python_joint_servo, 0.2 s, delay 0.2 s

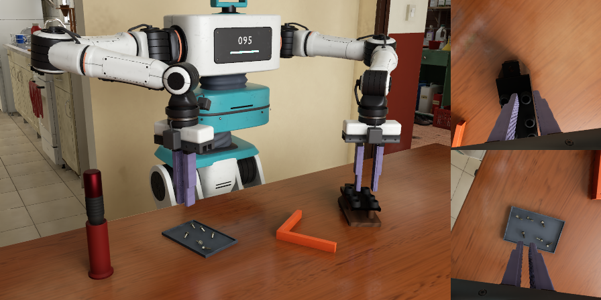R joints 98 72 -106 114 -91 81 -65, 399 -346 98, 1 0 -100, 95 30 1, 12. L joints 86 24 -98 81 -92 81 20, 517 109 65, 0 0 -100, 62 79 0, 30. Torso joints 330. Base. Camera 1196 -792 480, -79 54 -29, 57 82 0
right.servo_j([1.710, 1.256, -1.857, 1.994, -1.597, 1.410, -1.142])
right.gripper.move(0.012)
left.servo_j([1.508, 0.411, -1.703, 1.411, -1.605, 1.411, 0.343])
left.gripper.move(0.030)
torso.move(0.330)
base.move(0.000, 0.000, 0.000)

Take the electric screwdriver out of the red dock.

left.servo_j([1.589, 0.487, -1.658, 1.432, -1.546, 1.499, 0.510])
left.gripper.move(0.064)
